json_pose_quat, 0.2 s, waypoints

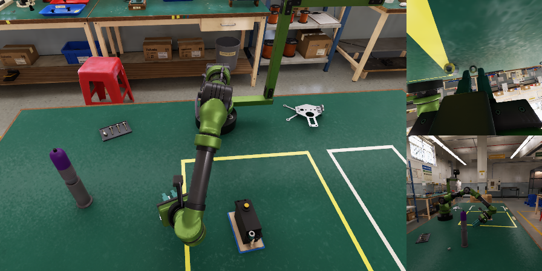R 365 -189 24, -77 -27 -57, 33 -95 0, 16. Camera 801 -128 683, -73 7 -68, 9 100 0
{"arm": {"position": [0.365, -0.189, 0.024], "rotation": [0.077, 0.875, 0.146, -0.456], "gripper": 0.016}}

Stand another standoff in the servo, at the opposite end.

{"arm": {"rotation": [0.077, 0.875, 0.147, -0.455], "gripper": 0.009}}
